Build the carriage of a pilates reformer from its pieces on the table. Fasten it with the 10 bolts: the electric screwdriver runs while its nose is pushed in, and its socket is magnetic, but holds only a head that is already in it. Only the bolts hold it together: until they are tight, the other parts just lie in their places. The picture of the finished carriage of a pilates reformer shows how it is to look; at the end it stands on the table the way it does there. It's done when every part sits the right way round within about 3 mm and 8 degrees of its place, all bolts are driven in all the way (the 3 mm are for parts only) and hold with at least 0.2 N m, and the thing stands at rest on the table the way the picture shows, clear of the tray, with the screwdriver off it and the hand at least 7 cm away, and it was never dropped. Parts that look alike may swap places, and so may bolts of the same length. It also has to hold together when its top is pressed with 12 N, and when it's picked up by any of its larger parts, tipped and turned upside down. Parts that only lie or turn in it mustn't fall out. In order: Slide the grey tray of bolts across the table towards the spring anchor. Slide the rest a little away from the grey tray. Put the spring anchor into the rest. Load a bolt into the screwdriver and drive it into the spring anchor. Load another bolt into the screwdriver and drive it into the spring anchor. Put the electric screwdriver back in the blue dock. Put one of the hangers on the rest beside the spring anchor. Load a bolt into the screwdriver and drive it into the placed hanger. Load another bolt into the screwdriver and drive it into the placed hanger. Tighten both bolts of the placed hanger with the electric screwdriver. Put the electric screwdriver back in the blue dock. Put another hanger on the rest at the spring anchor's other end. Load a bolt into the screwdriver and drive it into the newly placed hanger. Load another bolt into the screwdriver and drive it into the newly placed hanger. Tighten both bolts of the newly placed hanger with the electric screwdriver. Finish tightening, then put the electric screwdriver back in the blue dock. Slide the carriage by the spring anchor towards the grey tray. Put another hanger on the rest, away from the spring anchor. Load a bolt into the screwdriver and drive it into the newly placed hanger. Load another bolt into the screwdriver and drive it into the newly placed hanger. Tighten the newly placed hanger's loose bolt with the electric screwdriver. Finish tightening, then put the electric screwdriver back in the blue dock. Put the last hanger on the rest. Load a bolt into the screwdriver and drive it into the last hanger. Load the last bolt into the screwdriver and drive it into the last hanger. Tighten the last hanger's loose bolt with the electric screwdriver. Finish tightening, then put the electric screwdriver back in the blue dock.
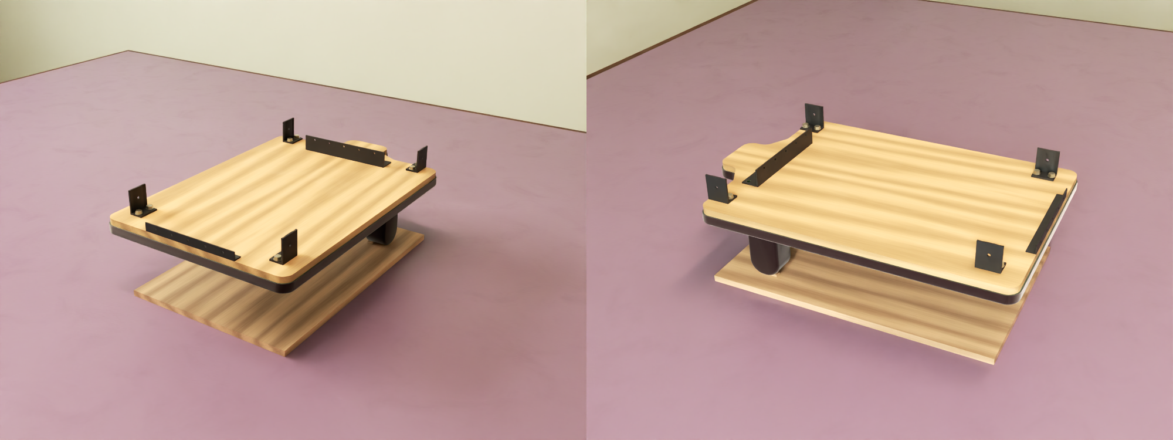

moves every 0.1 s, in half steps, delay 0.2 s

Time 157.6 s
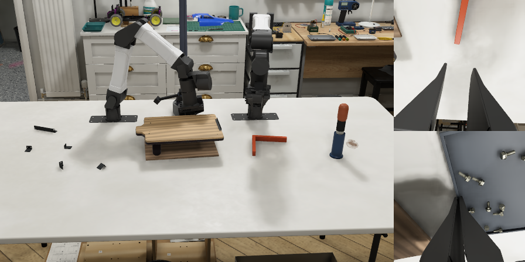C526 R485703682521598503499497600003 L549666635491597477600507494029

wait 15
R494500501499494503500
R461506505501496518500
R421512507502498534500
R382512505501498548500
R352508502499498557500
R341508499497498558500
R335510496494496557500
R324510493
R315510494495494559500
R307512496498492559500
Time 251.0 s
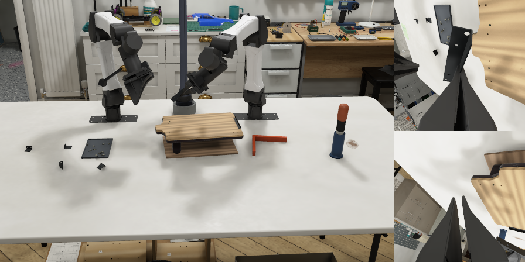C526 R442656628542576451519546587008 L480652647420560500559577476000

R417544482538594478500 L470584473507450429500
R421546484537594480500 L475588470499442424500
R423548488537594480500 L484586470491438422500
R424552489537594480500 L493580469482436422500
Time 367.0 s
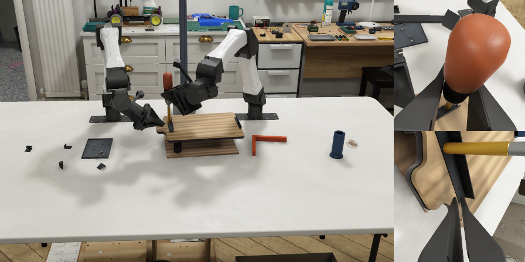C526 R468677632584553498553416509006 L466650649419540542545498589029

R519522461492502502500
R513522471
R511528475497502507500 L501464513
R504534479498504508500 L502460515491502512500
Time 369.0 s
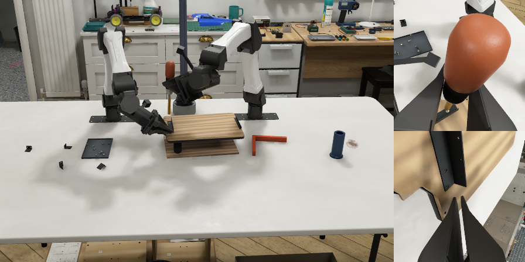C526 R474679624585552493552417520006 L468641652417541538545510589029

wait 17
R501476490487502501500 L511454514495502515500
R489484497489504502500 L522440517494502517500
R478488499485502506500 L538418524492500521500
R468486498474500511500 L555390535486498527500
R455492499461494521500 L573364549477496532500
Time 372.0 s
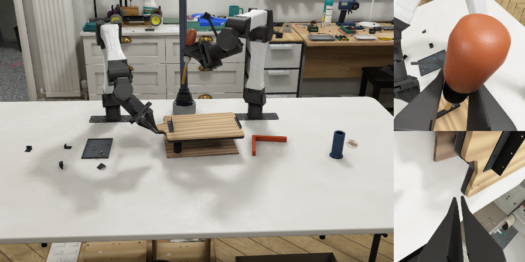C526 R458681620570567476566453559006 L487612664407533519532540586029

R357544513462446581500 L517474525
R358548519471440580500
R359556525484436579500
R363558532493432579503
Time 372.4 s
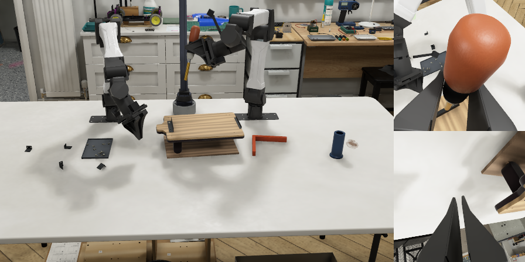C526 R445686619554580472563484576007 L488612665407532518531541586029

R369552534501428576500
R377548536508428572500
R388548534515428568500
R400552536523436558500
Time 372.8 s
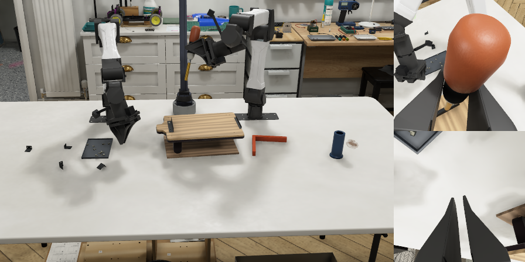C526 R429692621533592476541509591010 L488612665407533518531541586029

R417554537529446548500
R435550536529460537500
R454544532524472525500
R468536528519482517500
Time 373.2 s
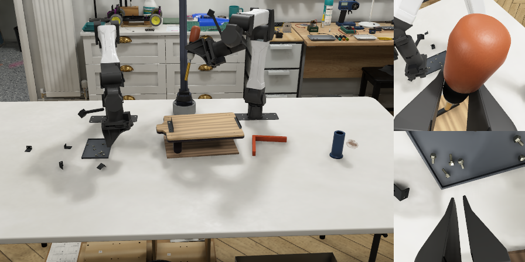C526 R416698624511599488509511599010 L488612665407533518531541586029

hold
R480520521512494509500
R482516517
hold
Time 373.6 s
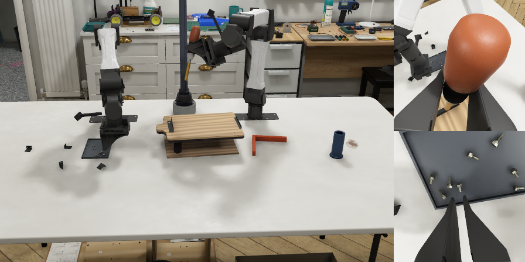C526 R413701625506600494500506600010 L488612665407533518531541586029

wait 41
R487512513
R495510503504500502500
R500508493500500500500
R501506490
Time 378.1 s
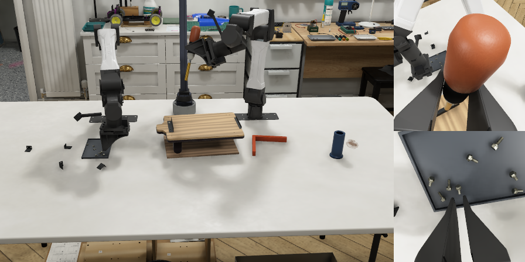C526 R413702626506600495499505600010 L488612665407533518531541586029

R503506489498500501500
hold
R500506488
R498510489
R499514491500500500500
R499516491501500502500
R499518494503500501500
R500518496
R500516496
R500516496503500501500
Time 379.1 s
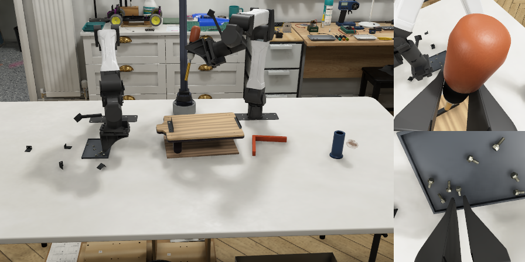C526 R413703625506600495499505600010 L488612665407533518531541586029

R501520497
R500522500505500501500
R499520498
R499518498
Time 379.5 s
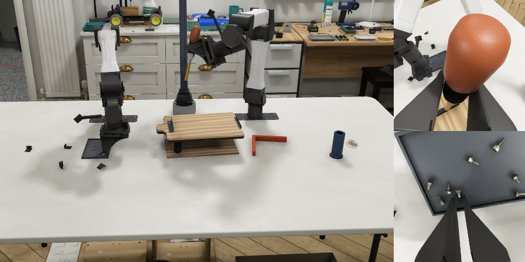C526 R413704626505600496499504600010 L488612665407533518531541586029

R498512497
R498500497498500501500
R498490497496500500497
R501488497
R500488496
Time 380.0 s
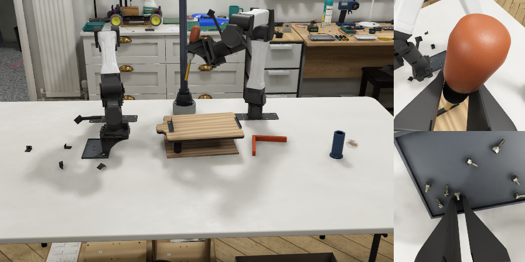C526 R413704626505600497499503600009 L488612665407533518531541586029

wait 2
R497488495494500501500
R494488494495500503500
R491488493494500506500
R487486494
R486486492493500509500
R484486493
R486486492493500509500
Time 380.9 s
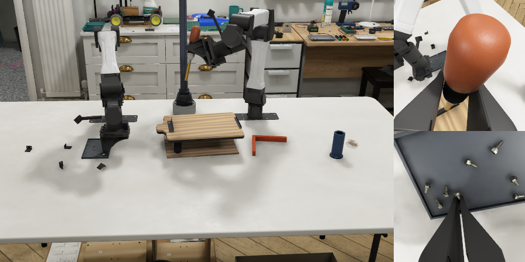C526 R413704626505600497499503600005 L489612665407533518531540586029

R487490494495500508500
R487502498501500509500
R488514503505500509500
R487520505507500508500
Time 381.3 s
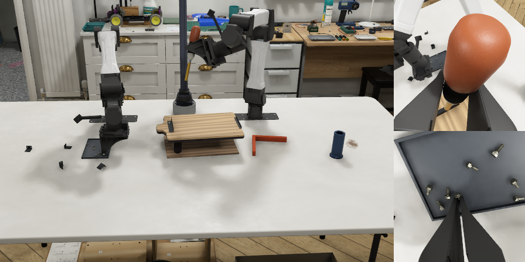C526 R412704626502600497499503600005 L489612665407533518531540586029

R487522505510500508500
hold
R490518503507500508497
hold
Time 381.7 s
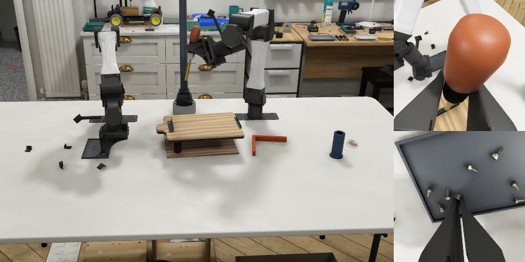C526 R411705626502600498499502600005 L489612665407533518531540586029

hold
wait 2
R491518505506500506506
hold
hold
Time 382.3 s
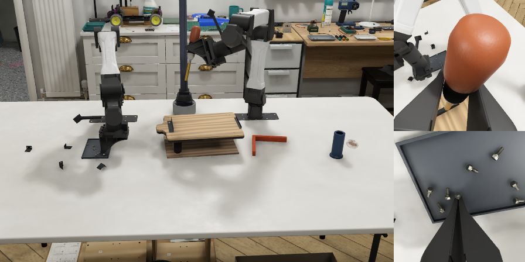C526 R411705626501600498499502600002 L489612665407533518531540586029

hold
hold
hold
hold
hold
hold
hold
hold
hold
hold
hold
hold
hold
R491518505
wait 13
R500500500501500502500
R514474492492502495500
R524454490487508489500
R532440488481516483500
R549426492479530473500
R568424501480546463500
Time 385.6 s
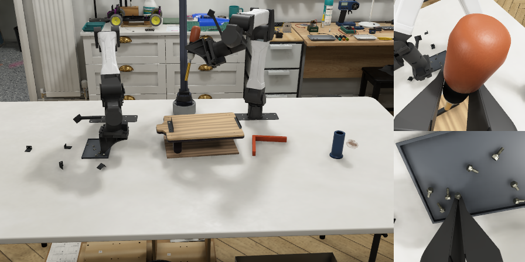C526 R412704626502600497500503600002 L489612665407533518531540586029

R589428512490560452500
R603434525501570446500
R615436534511574440500
R621434540519578438500
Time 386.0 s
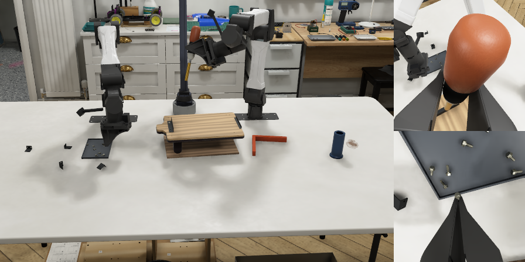C526 R417696625511599488515511598002 L489612665407533518531540586029

R625430547525578436500
R627424550532578437500
R627418553539576437500
R625414554547574437500
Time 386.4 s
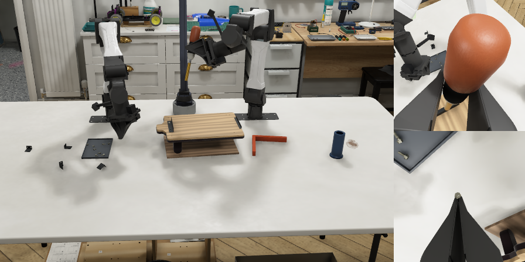C526 R431690630530594486546499589002 L489612665407533518531540586029

R620418554558572440500
R617426556568570446500
R614426555574566449500
R611424553579562453500
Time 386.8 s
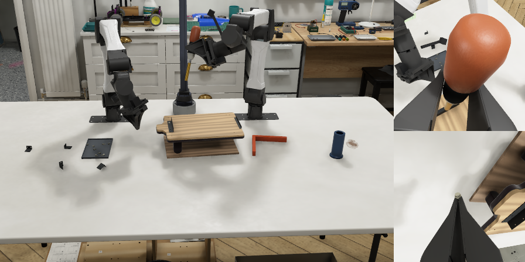C526 R448682637551585490570466563002 L489612665407533518531540586029

R604420550584558457500
R596418545589554461500
R589420540593550465500
R582424537598546470500
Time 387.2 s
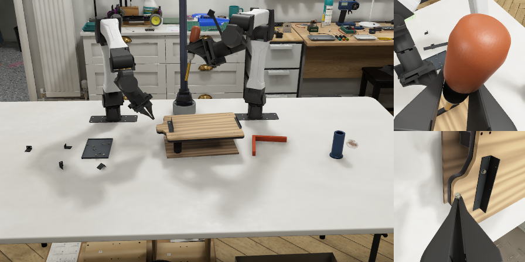C526 R461673643566575499572437528002 L489612665407533518531540586029

R578426530600544473500
R575428525602540477500
R571428518604538480500
R567430511605534484500
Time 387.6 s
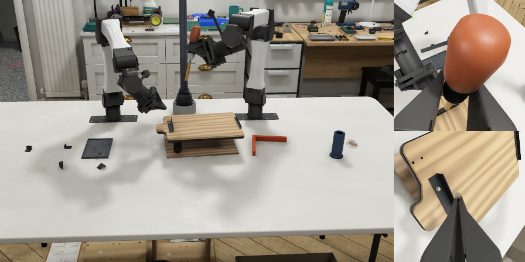C526 R471665648576564511565425486002 L489612665407533518531540586029

R563432504607532488500
R558436500607528492500
R552442497604524494500
R545450494597520496500
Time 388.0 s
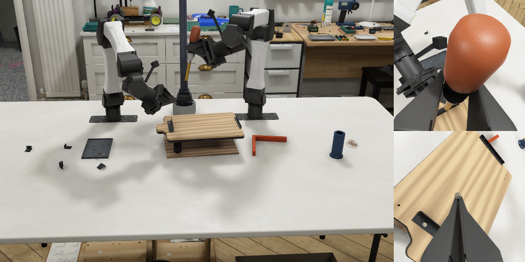C526 R478659649582553522556433451002 L489612665407533518531540586029

R536458495583516499500
R529464494567512500500
R522470494551508500500
R516476495537504499500
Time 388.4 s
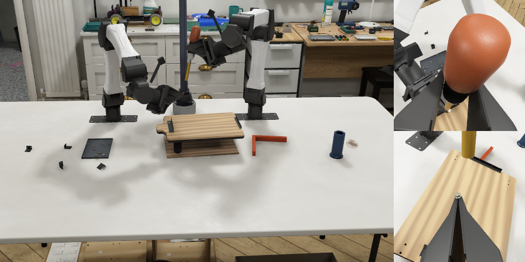C526 R484653649586540533549459423002 L489612665407533518531540586029

R513484495527502498500
hold
hold
R509492499
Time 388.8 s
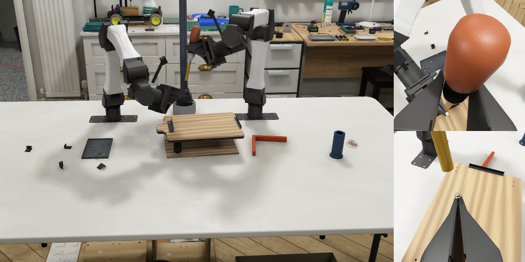C526 R486651648587534536546474415002 L489612665407532518531540586029

hold
hold
hold
hold
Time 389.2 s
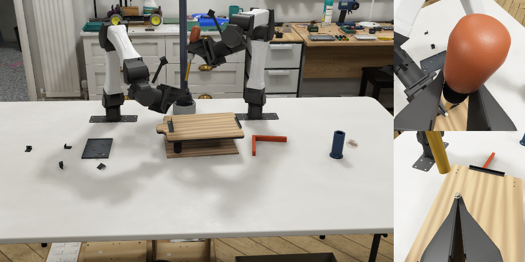C526 R486650648587534536545475414002 L489612665407532518531540586029

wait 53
L509470523
R503496498503500498500 L504474514499504510500
R502498499500500500500 L499482503501502506500
R499498498 L497486499502500503500
L497488495503498501500
L498490492503496501500
L498492492503496498500
L498492492
L498492492503496501500
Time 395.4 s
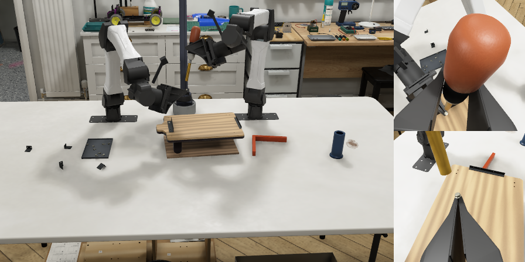C526 R486650648587534536545475414002 L488613665407533517530539587029

L497494490504498500500
L495498487507498500500
L493502483
L490506480509500499500
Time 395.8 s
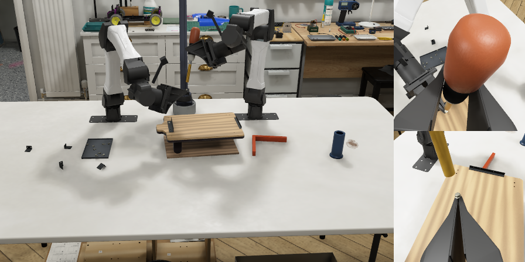C526 R486650648587534536545475414002 L488614664408535516530538588029

L492506482
L493504483507500500500
L495498487
L495494491
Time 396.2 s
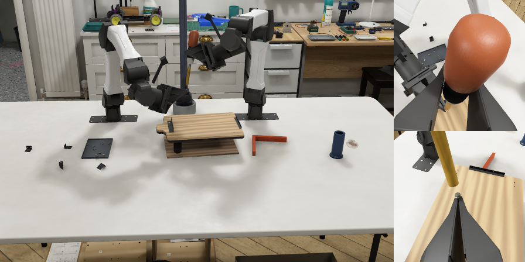C526 R486650648587534536545475414002 L487616662408536517530534589029

L496492493503500505500
hold
hold
hold
hold
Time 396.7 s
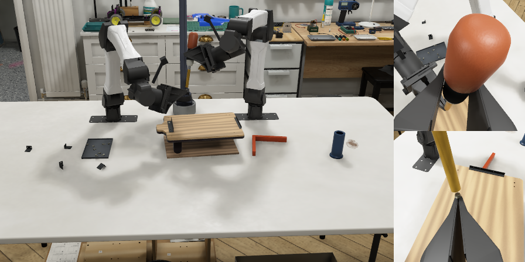C526 R486650648587534536545475414002 L487617661409537517530533590029

hold
hold
hold
hold
hold
hold
hold
hold
hold
hold
hold
hold
hold
R502498499500500500500
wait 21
R500498500 L494492494501502506500
R500494500499500498500 L493496492503504505500
R501478506499498491500 L490512483503502501500
R504458514501496483500 L488530472504498495500
R503434521504492475500 L490546464502494487500
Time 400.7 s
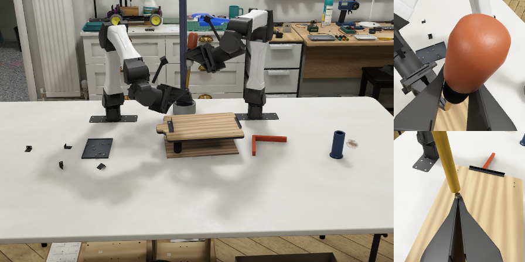C526 R486650648587534536545475414002 L487618660409537518530531590029

R501406530506490464500 L492564456500490481500
R500386535507486454500 L492584447501488474500
R498370540511484447500 L493600441499484468500
R496360544510482443500 L495606440500484465500
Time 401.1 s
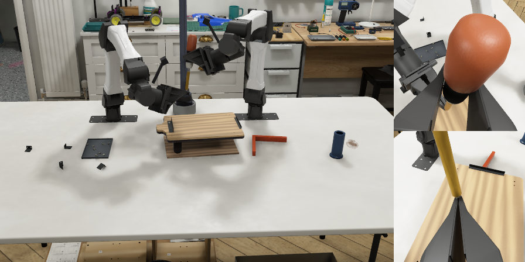C526 R486650648587534536545475414002 L486620659409538518530529591029

R495354547511480440500 L497610439499484463500
R495354550 L497610439499484463500
hold
hold
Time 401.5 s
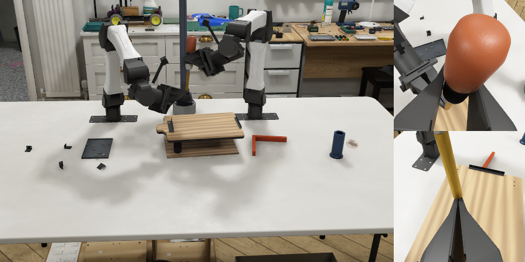C526 R486650648587533536545475414002 L486621658410539517530529591029

R495354550
hold
R496358549509480441500 L496598446498484466500
R497386539508484451500 L498566462496488477500
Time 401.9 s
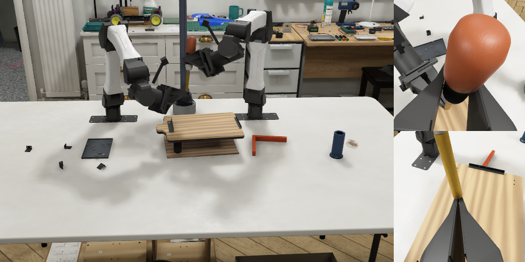C526 R486650648587534536545475414002 L486622658410539517530528591029

R502418527505488465500 L499530482496494489500
R501454518502492480500 L502496499496500500500
R501482509499496491500 L504472514494504510500
R501486506500498493500 L505470516494504510500
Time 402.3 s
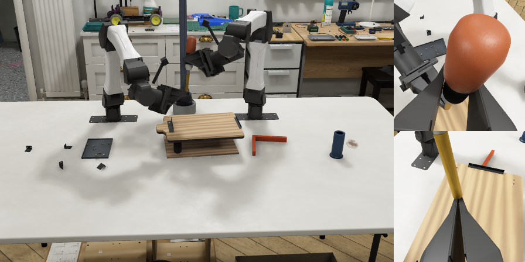C526 R486650648587534536545475414002 L486621658410539517530529591029

L503474512
hold
hold
L504476511
hold
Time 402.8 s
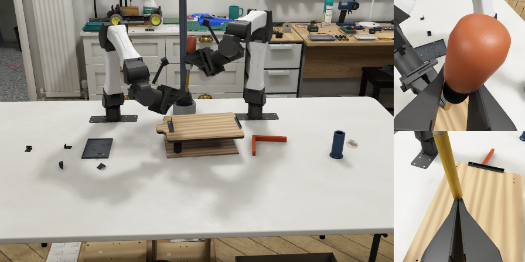C526 R486651648587536535545476414002 L486620658409538518530529591029

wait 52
R502480508501496490515
R502480508501496490513
hold
R501484506500498493500
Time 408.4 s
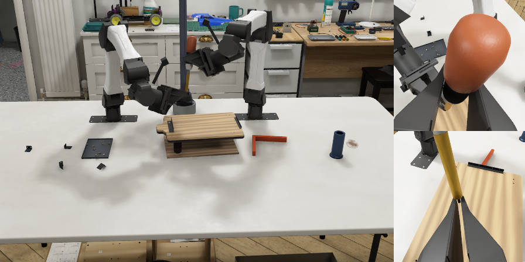C526 R486651648587535535545475414016 L486620659409538518530529591029

R499490503500498496500
R495502491500502500500
R488510479499502505500
R477512474497504507500
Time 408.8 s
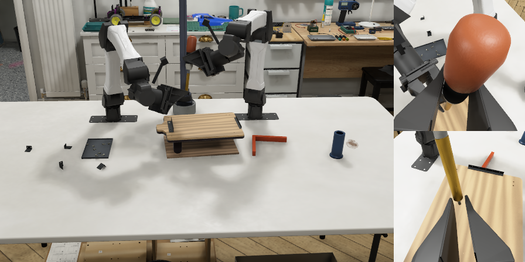C526 R486651648587534536545475414015 L486620659409538518530529591029

R467510471491502508500
R457510467482498506500
R455516471470492504500 L502476511496504509500
R457528474454484501500 L502474511
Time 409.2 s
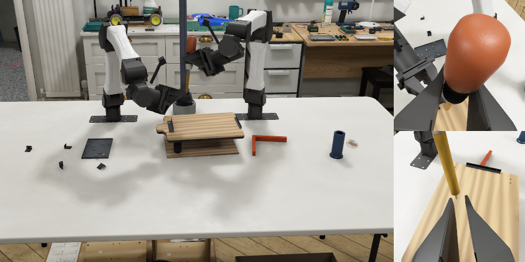C526 R483650644587536533543473414015 L486620659409538518530529591029

R459544478442476500500
R461556477429470498500 L501474509497504511500
R461566474422466498504 L500474507497506511500
R459570471416464496500 L490476503500508512500
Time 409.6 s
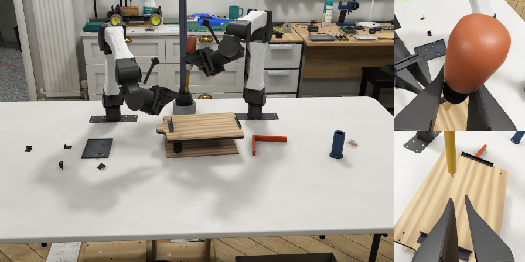C526 R478653640586541530548455425015 L486620659409538518530529591029

R457574467413460498500 L479482492504512511500
R453576463413458498500 L467494471508514509500
R449578458412456501500 L452506450514514508500
R445582454414454500500 L441522435516516507500
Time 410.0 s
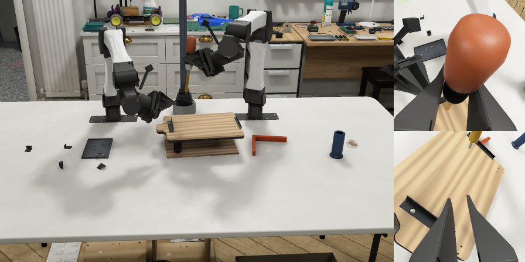C526 R473661637583549527555430454019 L484622657410538520531527591029

R444582452418452502503 L436534431520516507500
R445578451423454504500 L434544432522516506500
R450570455433456505496 L440546442520514507500
R460558463446464504500 L453540460520512507500
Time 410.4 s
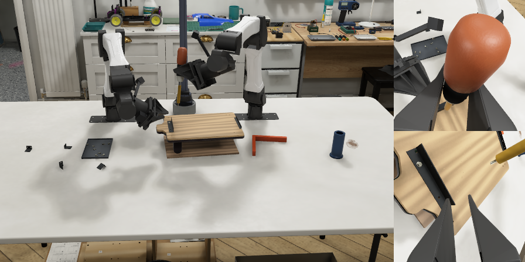C526 R468669631580556523559420489022 L477629646412539526535519592029

R468544470461472505500 L465526476516510507500
R476534479 L478504490511508510500
R482524485484488505500 L485486498
L490474503504506514500
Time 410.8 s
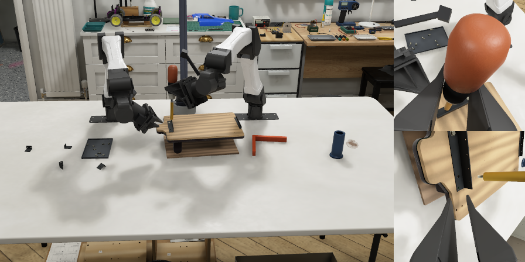C526 R463675627576561520558421519018 L470642638414540532538507592029

hold
L491468505
hold
hold
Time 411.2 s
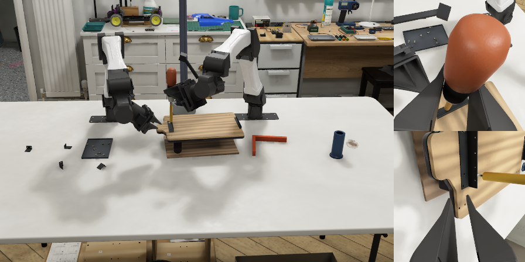C526 R463676627576562520557422524018 L470643638414540533538507592029

hold
R490512492500500504500
hold
hold
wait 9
